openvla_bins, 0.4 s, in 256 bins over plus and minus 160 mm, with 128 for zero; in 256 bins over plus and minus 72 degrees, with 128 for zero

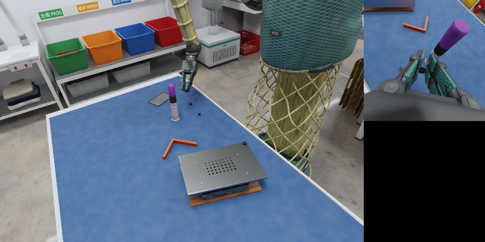R 20 -187 1306, -20 98 -8, -92 -16 34, 15. Base. Camera 831, -9 -78 -61

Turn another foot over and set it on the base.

124 168 65 89 121 141 0 128 128 128
